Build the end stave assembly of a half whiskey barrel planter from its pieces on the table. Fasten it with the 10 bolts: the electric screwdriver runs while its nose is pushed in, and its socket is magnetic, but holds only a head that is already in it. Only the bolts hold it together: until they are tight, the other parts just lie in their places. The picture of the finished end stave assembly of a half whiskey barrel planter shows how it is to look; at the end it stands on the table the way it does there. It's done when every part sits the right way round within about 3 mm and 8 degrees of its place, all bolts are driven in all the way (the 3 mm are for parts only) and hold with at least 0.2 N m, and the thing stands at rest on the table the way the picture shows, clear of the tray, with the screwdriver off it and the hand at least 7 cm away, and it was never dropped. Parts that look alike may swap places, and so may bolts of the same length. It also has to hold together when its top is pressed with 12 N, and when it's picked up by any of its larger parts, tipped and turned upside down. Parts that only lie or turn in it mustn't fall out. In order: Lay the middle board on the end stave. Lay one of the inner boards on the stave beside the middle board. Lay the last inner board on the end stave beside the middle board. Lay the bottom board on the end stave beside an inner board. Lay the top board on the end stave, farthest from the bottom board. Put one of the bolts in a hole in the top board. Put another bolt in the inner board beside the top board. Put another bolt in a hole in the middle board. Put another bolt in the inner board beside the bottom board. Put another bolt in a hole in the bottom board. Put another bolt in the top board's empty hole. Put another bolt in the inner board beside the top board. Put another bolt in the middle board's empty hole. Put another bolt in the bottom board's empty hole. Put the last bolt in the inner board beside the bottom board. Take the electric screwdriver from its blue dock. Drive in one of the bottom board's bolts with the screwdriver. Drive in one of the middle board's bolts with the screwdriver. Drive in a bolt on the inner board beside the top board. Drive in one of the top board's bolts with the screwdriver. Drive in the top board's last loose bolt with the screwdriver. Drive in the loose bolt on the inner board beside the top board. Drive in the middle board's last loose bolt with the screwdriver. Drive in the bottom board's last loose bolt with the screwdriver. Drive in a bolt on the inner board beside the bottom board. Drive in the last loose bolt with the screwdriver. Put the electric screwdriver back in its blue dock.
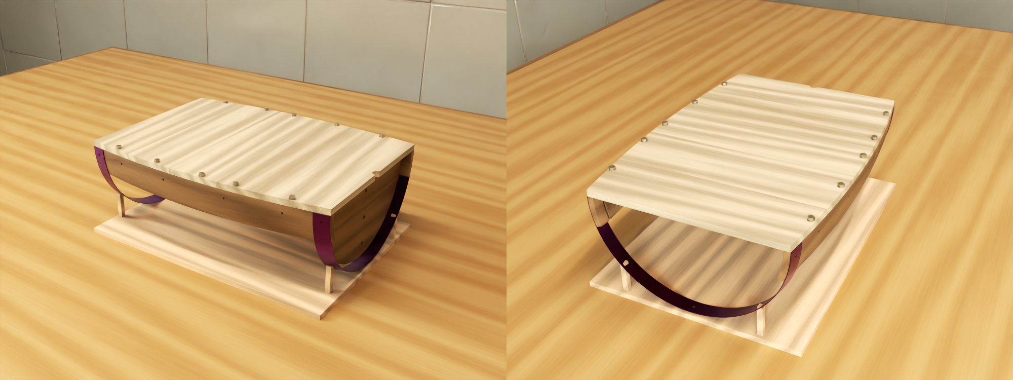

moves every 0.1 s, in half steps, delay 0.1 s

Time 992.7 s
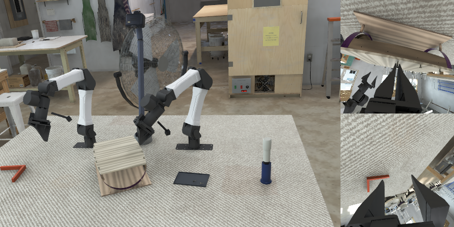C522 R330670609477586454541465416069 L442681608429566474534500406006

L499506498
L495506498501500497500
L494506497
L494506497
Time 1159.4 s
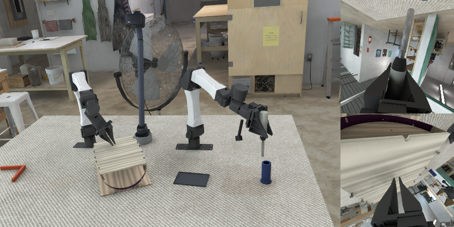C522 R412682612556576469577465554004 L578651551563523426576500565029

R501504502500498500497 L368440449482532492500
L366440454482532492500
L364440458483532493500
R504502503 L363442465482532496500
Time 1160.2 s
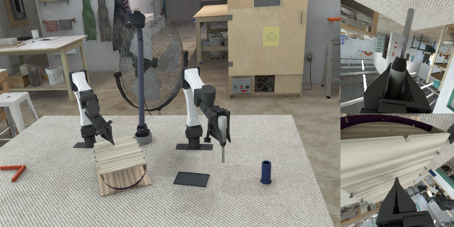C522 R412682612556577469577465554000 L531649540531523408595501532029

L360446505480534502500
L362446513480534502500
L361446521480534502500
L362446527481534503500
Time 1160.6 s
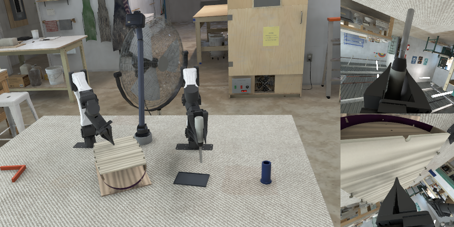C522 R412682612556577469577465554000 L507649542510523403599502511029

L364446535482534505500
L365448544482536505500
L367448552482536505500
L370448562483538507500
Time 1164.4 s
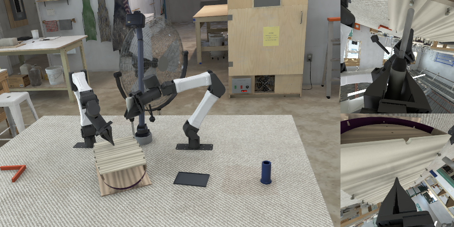C522 R412683613555578469578466553000 L426651629411523460541504409029

R483538523514502513500
R477544528518502516500
R477546528519502515500
R478544530
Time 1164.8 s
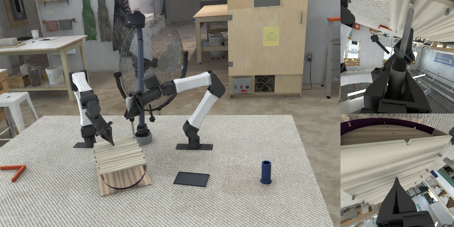C522 R411684613554578469578467552000 L426651629411523460541504409029

R479544532519502515500
hold
hold
hold
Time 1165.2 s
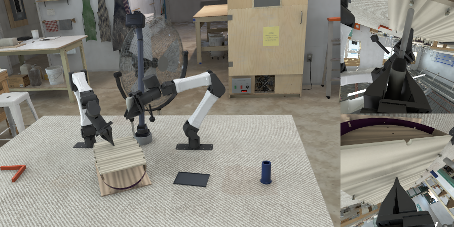C522 R411684613554578469578467552000 L426651629411523460541504409029

hold
hold
hold
hold
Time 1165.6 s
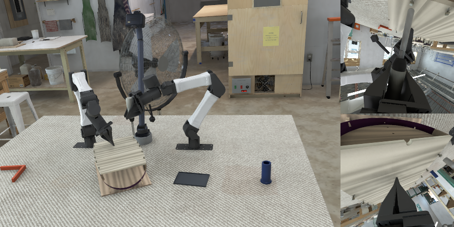C522 R411684613554578469578467552000 L426651629411523460541504409029

hold
hold
hold
hold
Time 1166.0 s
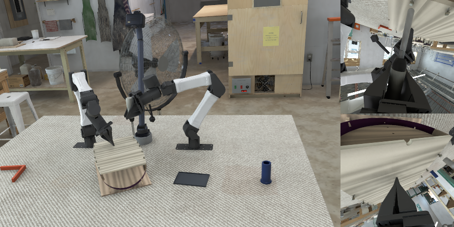C522 R411684613554578469578467552000 L426651629411523460541504409029

hold
hold
hold
hold
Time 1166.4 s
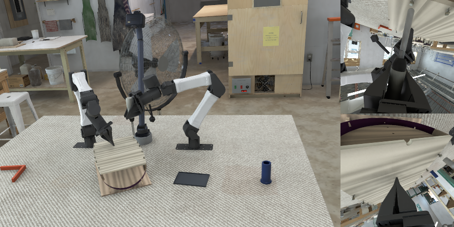C522 R411684613554578469578467552000 L426651629411523460541504409029

hold
hold
hold
hold
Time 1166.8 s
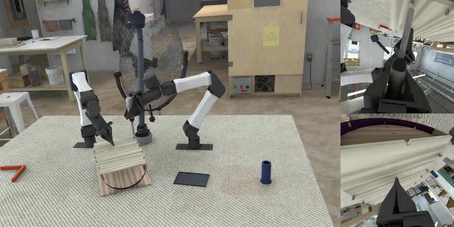C522 R411684613554578469578467552000 L426651629411523460541504409029

hold
hold
hold
hold
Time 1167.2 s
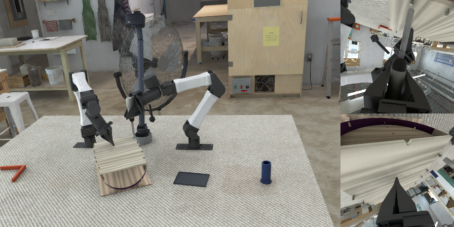C522 R411684613554578469578467552000 L426651629411523460541504409029

hold
hold
hold
hold
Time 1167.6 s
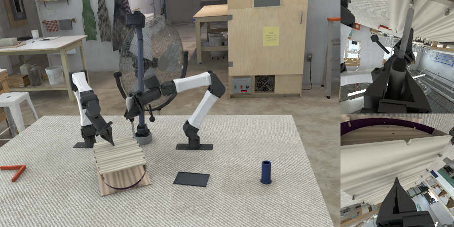C522 R411684613554578469578467552000 L426651629411523460541504409029

hold
hold
hold
hold
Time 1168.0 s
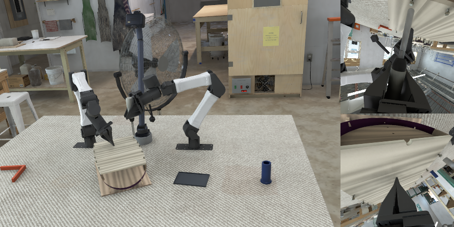C522 R411684613554578469578467552000 L426651629411523460541504409029

hold
hold
hold
hold
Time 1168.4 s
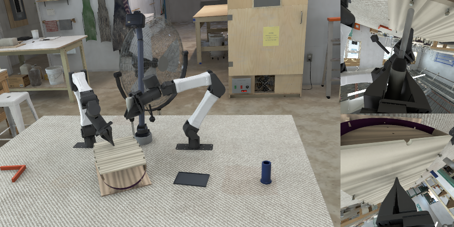C522 R411684613554578469578467552000 L426651629411523460541504409029

hold
hold
hold
hold
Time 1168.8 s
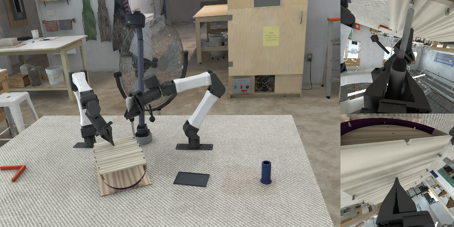C522 R411684613554578469578467552000 L426651629411523460541504409029

hold
hold
hold
hold
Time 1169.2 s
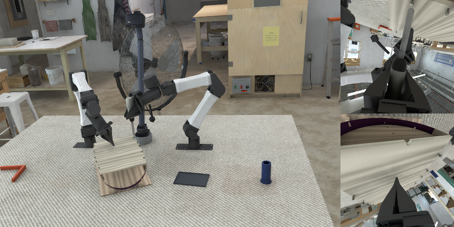C522 R411684613554578469578467552000 L426651629411523460541504409029

hold
hold
hold
hold
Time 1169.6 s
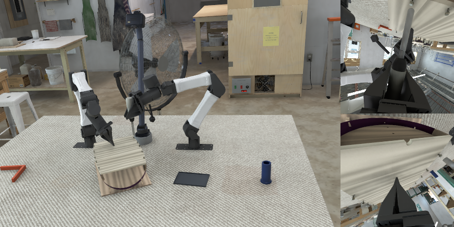C522 R411684613554578469578467552000 L426651629411523460541504409029

hold
hold
hold
hold
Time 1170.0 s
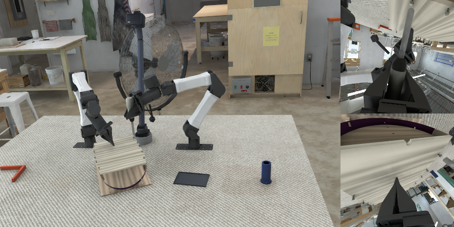C522 R411684613554578469578467552000 L426651629411523460541504409029

hold
hold
hold
hold
